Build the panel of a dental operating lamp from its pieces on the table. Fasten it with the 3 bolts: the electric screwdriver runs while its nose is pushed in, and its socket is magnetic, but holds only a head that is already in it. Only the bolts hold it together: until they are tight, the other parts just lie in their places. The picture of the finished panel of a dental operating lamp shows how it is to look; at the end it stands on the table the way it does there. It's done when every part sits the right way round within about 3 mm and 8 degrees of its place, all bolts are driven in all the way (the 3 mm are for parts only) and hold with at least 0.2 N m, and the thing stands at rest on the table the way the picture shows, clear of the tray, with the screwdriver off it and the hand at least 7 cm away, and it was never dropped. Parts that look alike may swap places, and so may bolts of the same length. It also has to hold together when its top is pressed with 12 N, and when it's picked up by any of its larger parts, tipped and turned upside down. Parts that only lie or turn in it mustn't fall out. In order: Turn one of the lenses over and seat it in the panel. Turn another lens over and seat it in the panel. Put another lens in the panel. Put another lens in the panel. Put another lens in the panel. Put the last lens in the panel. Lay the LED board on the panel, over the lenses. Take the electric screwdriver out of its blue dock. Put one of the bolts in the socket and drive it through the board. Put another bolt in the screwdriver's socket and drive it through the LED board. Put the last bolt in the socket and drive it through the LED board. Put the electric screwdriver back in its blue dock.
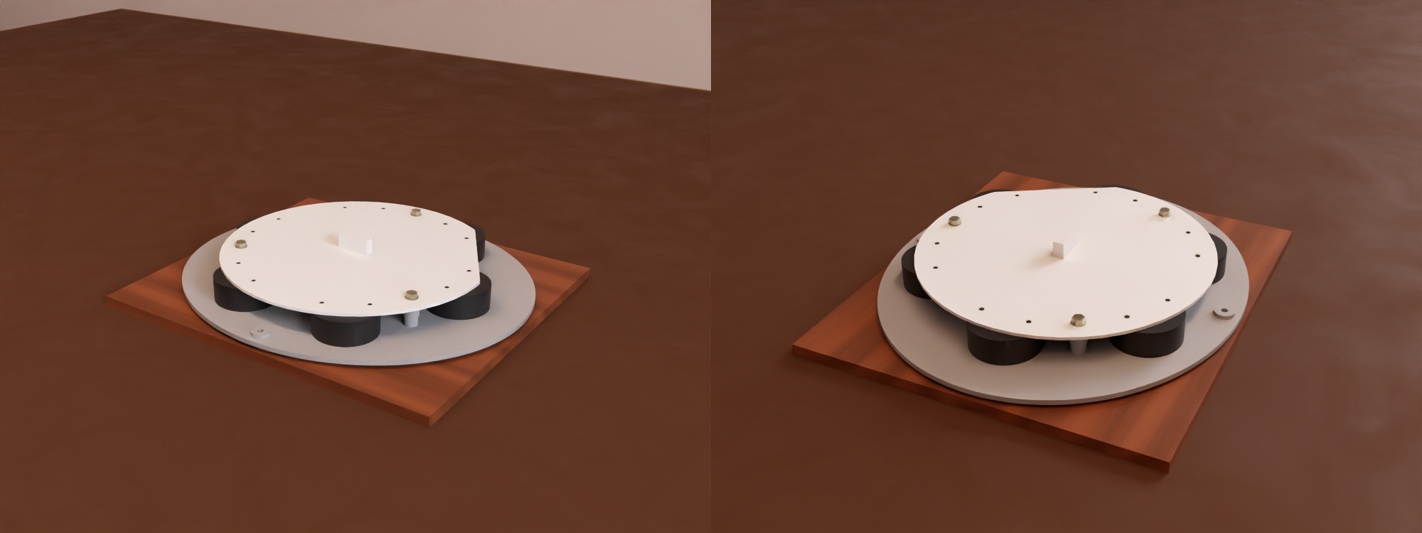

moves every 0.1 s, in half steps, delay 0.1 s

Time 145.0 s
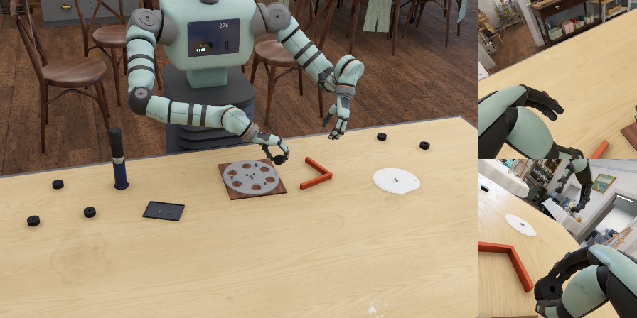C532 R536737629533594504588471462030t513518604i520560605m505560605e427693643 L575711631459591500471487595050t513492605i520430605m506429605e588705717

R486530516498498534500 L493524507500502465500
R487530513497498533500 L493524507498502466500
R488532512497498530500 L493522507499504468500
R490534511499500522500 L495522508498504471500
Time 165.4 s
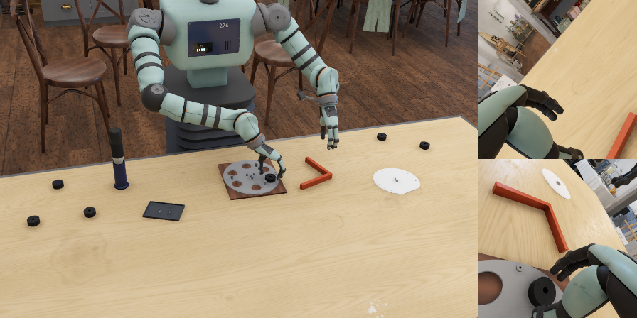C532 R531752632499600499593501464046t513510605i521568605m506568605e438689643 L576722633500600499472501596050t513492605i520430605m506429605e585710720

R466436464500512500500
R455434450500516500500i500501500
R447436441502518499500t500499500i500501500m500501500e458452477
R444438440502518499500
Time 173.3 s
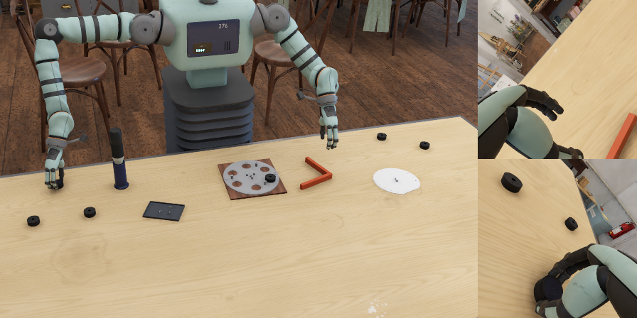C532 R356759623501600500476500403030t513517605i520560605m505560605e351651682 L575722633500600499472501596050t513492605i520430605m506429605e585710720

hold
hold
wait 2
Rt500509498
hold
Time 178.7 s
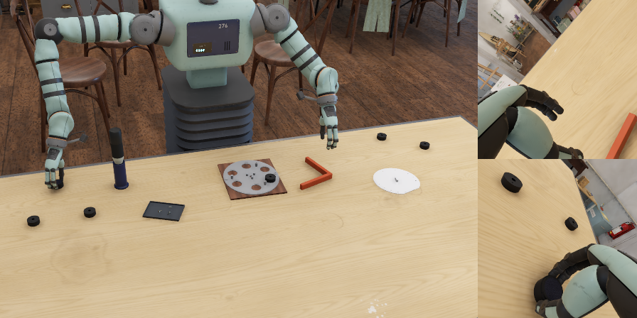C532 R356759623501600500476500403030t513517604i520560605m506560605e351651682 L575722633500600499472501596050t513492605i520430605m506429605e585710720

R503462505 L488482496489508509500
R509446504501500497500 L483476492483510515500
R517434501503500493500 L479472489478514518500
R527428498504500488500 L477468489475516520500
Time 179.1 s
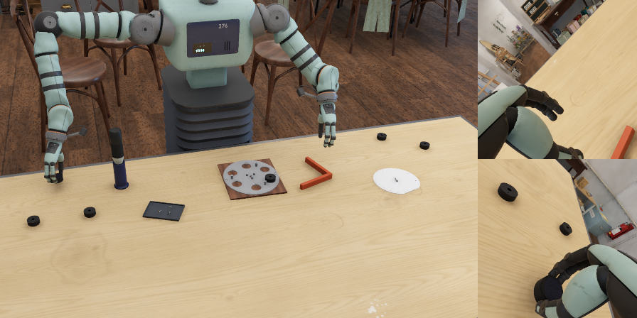C532 R357751623501600500475500403030t513517604i520560605m506560605e351644684 L572718631493599491477507597050t513492605i520430605m506429605e584711721

R542424495506498482500 L477466489473516521500
R553420495506498480500 L479468489475518520500
R560420494507498477500 L478468488475518520500
R561420493509498476500 L478468488476516522500
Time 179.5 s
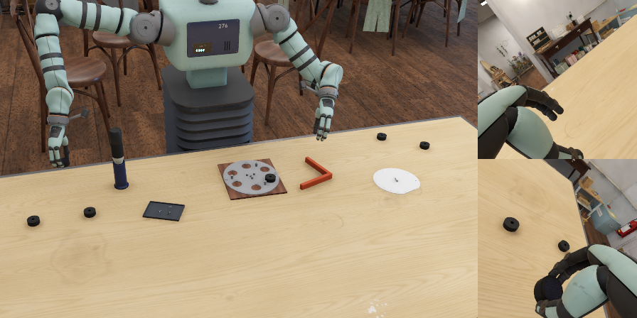C532 R366735622513599504476507403030t513517604i520560605m506560605e353632688 L566712627476594475488523597050t513492605i520430605m506429605e583713723

R561420493509498476500 L478468488476516522500
R561422493508498474500e511466514 L477468489475516520500e475516497
R562422494508498474500 L478468488473516521500
R564422493508498474500 L478466488474516523500
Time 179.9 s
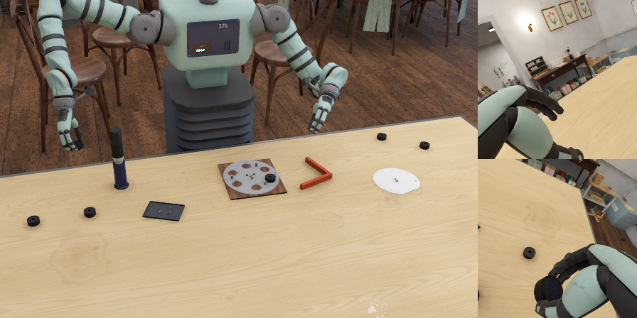C532 R379718620530595511480517404030t513517604i520560605m506560605e356623691 L561705623458583462495539592050t513492605i520430605m506429605e579716723

R564422493509498476500 L478466488476516522500
R564422493509496476500 L475468487475516520500
R564426493508498474500 L477470486475516520500
R569428493508498474500t501508498 L479468485475516520500
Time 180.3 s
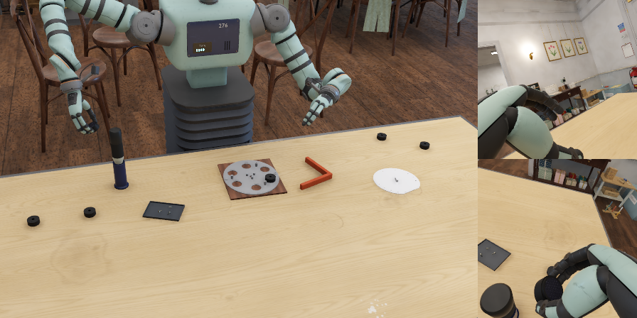C532 R394702619546587517485527405030t513517604i520560605m506560605e357620695 L555697620441566454498556583050t513492605i520430605m506429605e575718721

R576440493508498474500 L477468486475516520500
R582458492509498476500t501508499 L477468486474516523500
R585478490509498476500 L477468486476516522500
R590494489508498474500 L476470484475516520500
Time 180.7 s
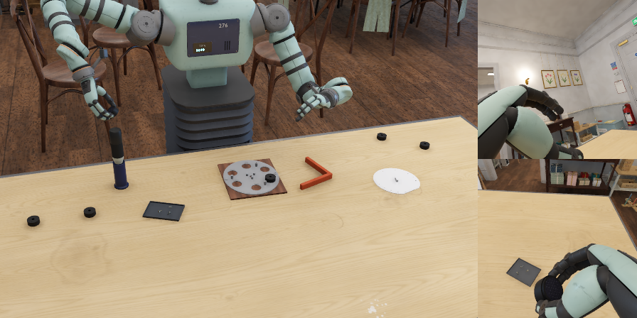C532 R410689617560576523492535407030t513517604i520559605m506560605e356622693 L549690616425546452498571571050t513492605i520430605m506429605e568720715

R597500489508498474500 L476470484475516520500
R601500489507498477500 L474470485475516520500
R603500488507500477500 L475472487477516519500
R603498488506500475500 L479474489480514517500e483486468
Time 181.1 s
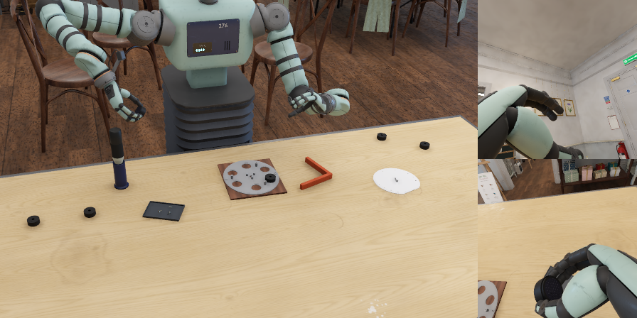C532 R432688615573563529500541409030t513517605i520559605m506559605e355635681 L543683612414525455494582557050t513492605i520430605m506429605e560719707

R601500489506500475500e525564433 L486480492487508513500
R598504491506500475500 L493488497491506508500
R598502491506498475500 L498494501
R598498491507498477500 L499494503498500501500
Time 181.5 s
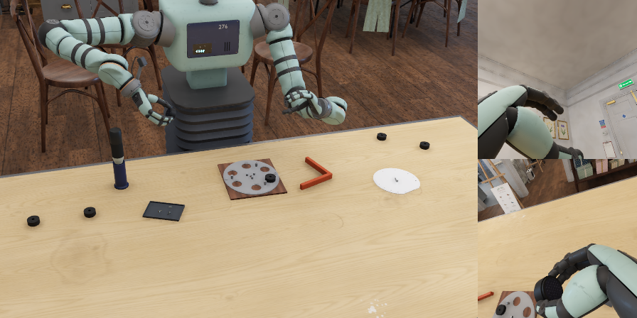C532 R455689612582547532509546412030t513517605i520559605m506559605e360650666 L539679609409511460490587547050t513492605i520430605m506429605e557718702

R599496493509500476500
R600494490509500476500
R601492489506500475500
R600490487506500475500
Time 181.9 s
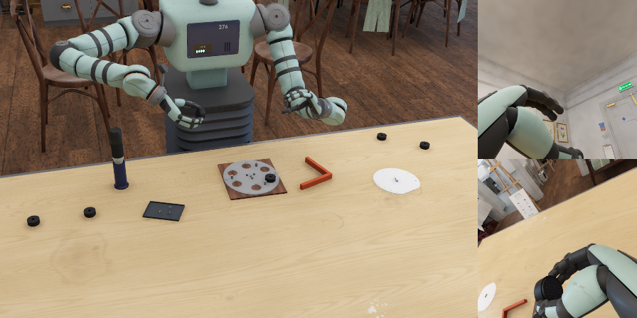C532 R477688610589529536519549415030t513517605i520559605m506559605e371662653 L539679609409510460490588547050t513492605i520430605m506429605e557718701

R600486487507500477500
R600486487507500477500
R600486490507500477500
R599484493507500477500
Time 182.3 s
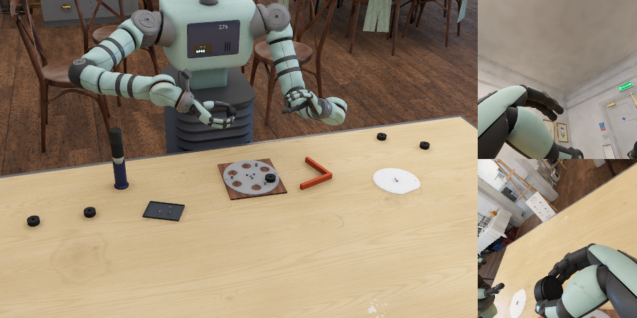C532 R499685607592510539529550418029t513517605i520559605m506559605e387672643 L539679609409510460490588547050t513492605i520430605m506429605e557718702

R591484491505502478500
R581486490505502481500
R560492494505502485500
R538496497504502491500
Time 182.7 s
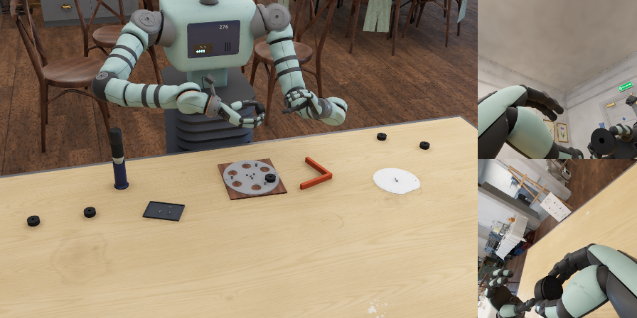C532 R520681605592493540538549421029t513517605i520559605m506559605e404679639 L539679609409510460490588547050t513492605i520430605m506429605e557718702

hold
R504496502
hold
hold
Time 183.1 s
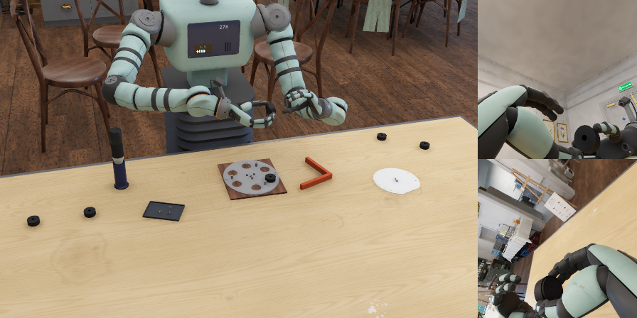C532 R525681604591489539539549422029t513517605i520559605m506559605e409681638 L539679609409510460490588547050t513492605i520430605m506429605e557718702

hold
hold
hold
hold
hold
R499498503
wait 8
L497496502
L491498501
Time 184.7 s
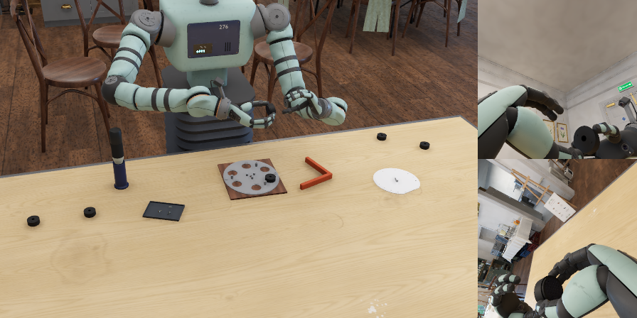C532 R525681604591489539539549422029t513517605i520559605m506559605e410681638 L539679609409510460490588547050t513492605i520430605m506429605e557718702

L486498500501500497500e497492499
L477498498e504490502
L471500495501498497500
L471502495e501500497
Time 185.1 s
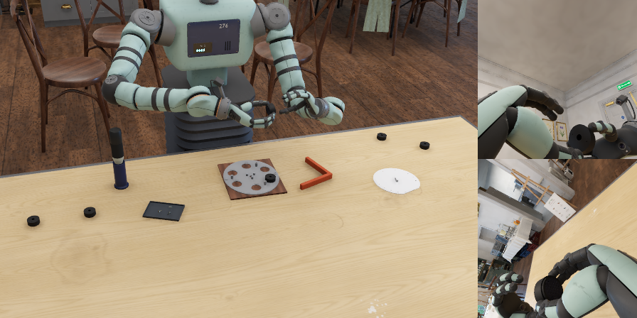C532 R525681604591489539539549422029t513517605i520559605m506559605e410681639 L536679609409511460490588547050t513492605i520430605m506429605e557717702

Rt500508498 L472498493
L478500495e507496496
L482500494
Rt500508499 L489498497
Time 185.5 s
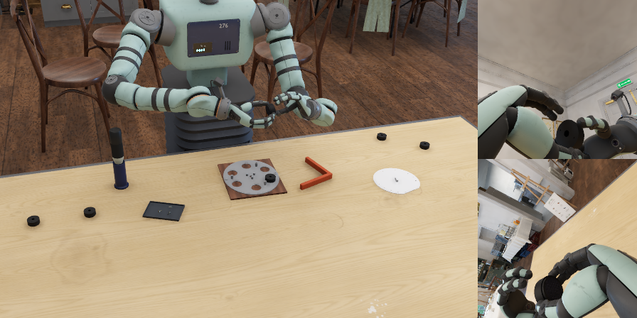C532 R525681604591489539539549422029t513517604i520559605m506559605e410681638 L530680607409512460491588547050t513492605i520430605m506429605e557717702

L491496501
hold
hold
R499496503 Lt500497500i500502500m500502500
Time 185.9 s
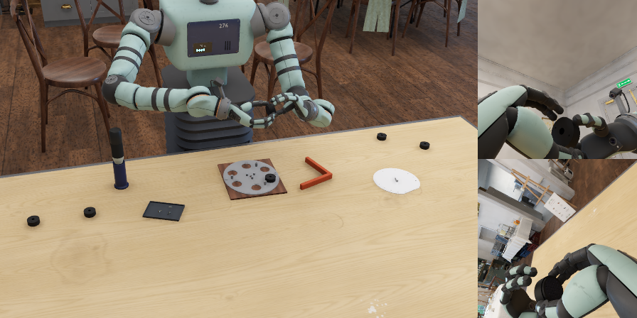C532 R525681604591489539539549422029t513517604i520559605m506559605e410681639 L528680606409512460491588547050t513492605i520430605m506429605e556717701

Lt500491500i500507500m500507500
Lt500487500i500512500m500512500
Lt500488500i500512500m500512500
Lt500489500i500512500m500512500
Lt500499500i499500500m499501500
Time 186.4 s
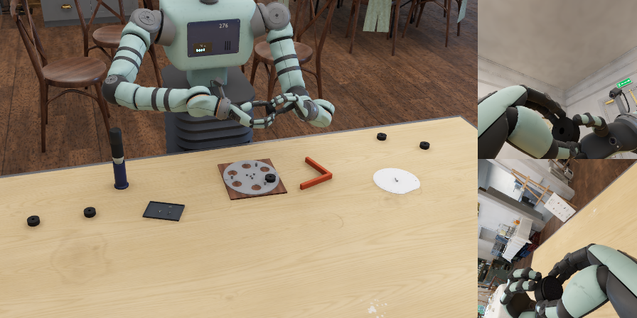C532 R525681604591489539539549422029t513517604i520559605m506559605e410681638 L529680606409512460491588547031t513483605i520439605m506438606e556717701

Lt501494498i499500499m499502498
Lt501491498i499501499m499502498
hold
Lt500491498i500506499m500506498
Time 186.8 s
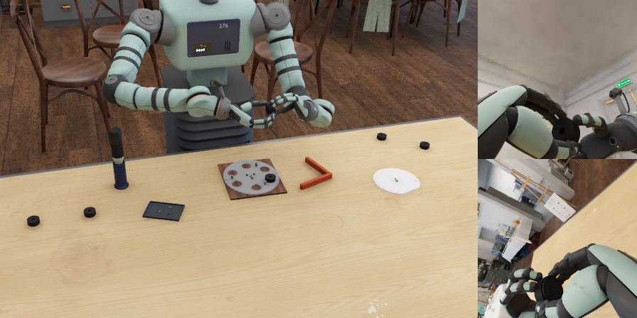C532 R525681604591489539539549422029t513517604i520559605m506559605e410681639 L529680606409512460491588547031t513482605i520439605m505438605e556717701

hold
hold
R499496503499500498500 Li499504499m500506499
hold
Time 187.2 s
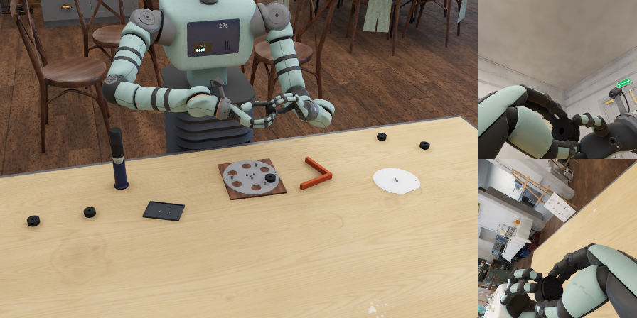C532 R525681604591489539539549422029t513517604i520559605m506559605e410681639 L528680606409512460491588547030t513482604i521440605m505439605e556717701

hold
hold
Rm500495498
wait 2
Rt501508499
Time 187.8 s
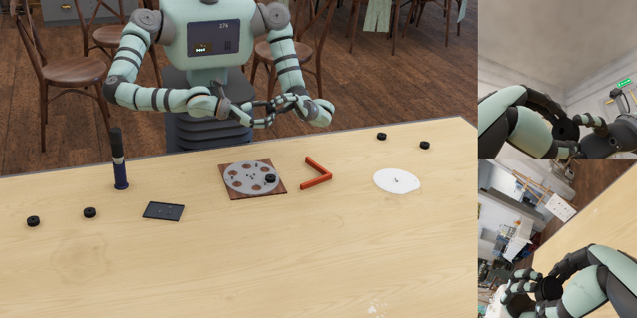C532 R525681604591489539539548422029t513517604i520559605m506559605e410681639 L528680606409512460491588547030t513482604i520440605m505439606e556717701

Rt501505499i500498499m500497499
Rt500501500i500499500m500499500
Rt500499500i500501500m500501500
Rt500499500i500502500m500502500
Rt500498500i500502500m500502500
Rt500497500i500503500m500503500
Rt500493500i500508500m500508500
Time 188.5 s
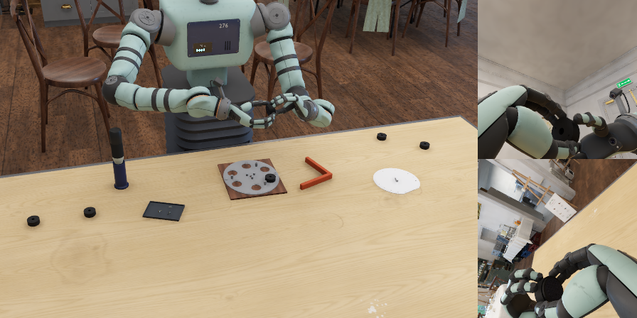C532 R525681604591488539539548422033t513515605i520561605m506561605e410681639 L529680606409512460491588547030t513482604i520440605m505439606e556717701

Ri500509500m500509500
hold
hold
hold
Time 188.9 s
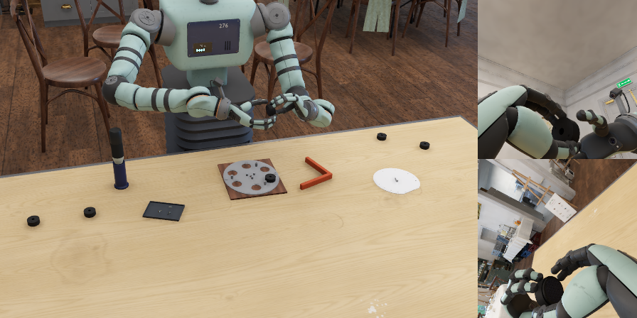C532 R525681604591488539539548422048t513509605i520569605m506570605e410681639 L529680606409512460491588547030t513482604i520440605m505439606e556717701

hold
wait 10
R492498503 Lm500506498
R482498497
R469500491
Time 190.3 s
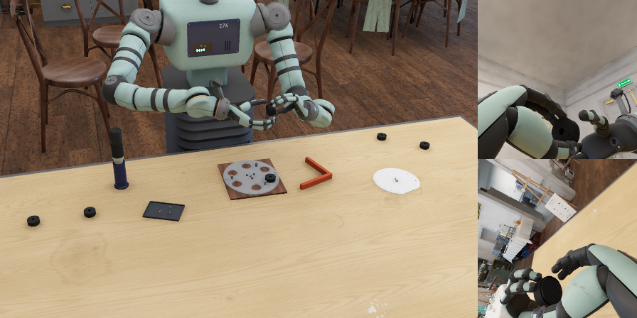C532 R524681604591488539539548422049t513508605i520570605m506571605e409681639 L529680606409512460491588547030t513482604i520440605m505439605e556717701

R457502484
R458500486
R470500490
R485500498
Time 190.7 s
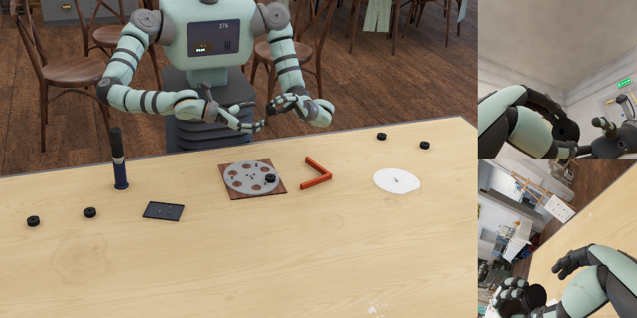C532 R516682600591489539539548422049t513508605i520570605m506571605e404684641 L528680606409512460491588547030t513482604i520441605m505439605e556717701

hold
hold
R501496502
Lt500491499
hold
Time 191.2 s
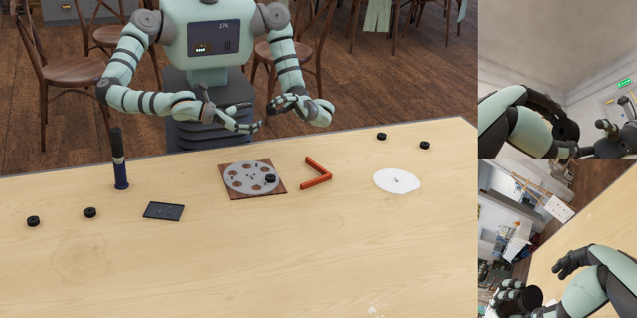C532 R514682600591488539539548422049t513508605i520570605m506571605e403685641 L529680606409512460491588547030t513482604i520441605m505439605e556717701

hold
hold
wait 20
R497498499499500503500 L500498504501500497500
R492498495496498505500 L504502510502500496500
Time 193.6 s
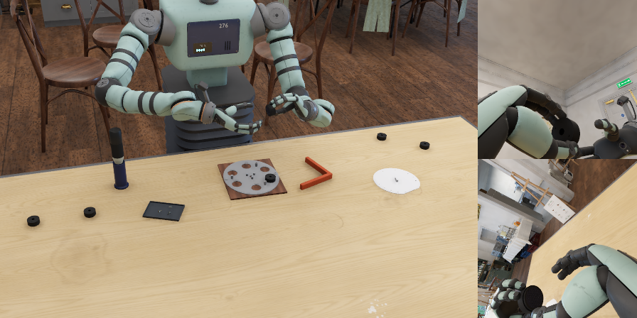C532 R514682600591488539539548422049t513508605i520570605m506571605e403685641 L528680606409512460491588547030t512483605i520441605m505440605e556717701

R484498486492498510500 L500510519504502491500
R474498476488496519500 L492520529504502483500
R463500467484494524500 L480530536507502477500
R454502460482494528500 L466536544510504470500
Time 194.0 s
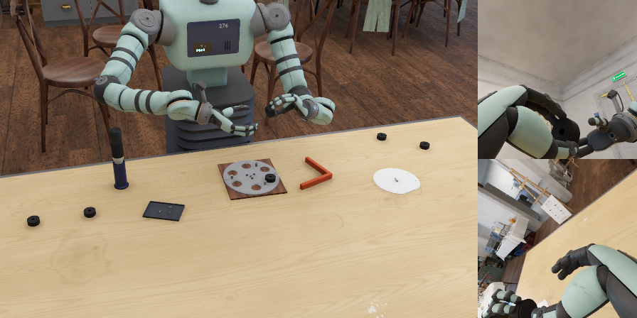C532 R511683596591499541537547420049t513508605i520570605m506571605e402682640 L528683609410520461498587550030t512483605i520441605m505440605e559718705

R455500457480494529500 L458536550512504467500
R457500454480494529500 L451526554512504467500
R458502455479494531500 L449516558512504467500
R455502462479496531500 L450506557511504465500
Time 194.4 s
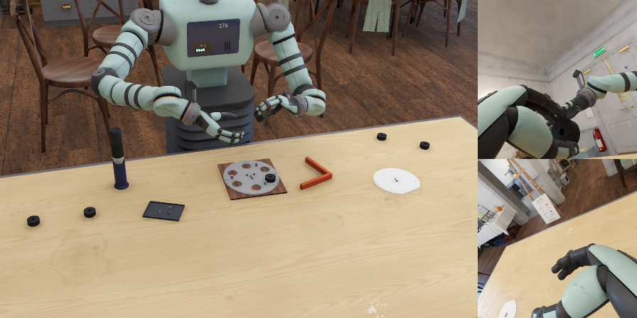C532 R501685586587524544532542415049t513508605i520570605m506571605e402674638 L519692620417544465519580557030t512483605i520441605m505440605e567719713

R452500471479496531500 L454510552511504465500
R446500481479494531500 L461524543514504466500
R441502492480494529500 L469540533514504466500
R438506498480494529500 L475556525511504465500t499490498
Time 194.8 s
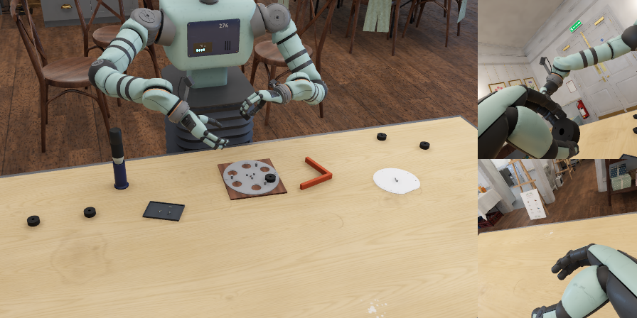C532 R490687578576550542526535410049t513508605i520570605m506571605e401667637 L510697631432568472540566564030t512483605i520441605m505440605e576715716

R438506503479494531500 L479566520511504465500e502494492
R439504505479494531500 L483570518512504467500
R441502508481494530500 L486572516512504467500t501491498
R443502514481494530500 L486572516512504467500
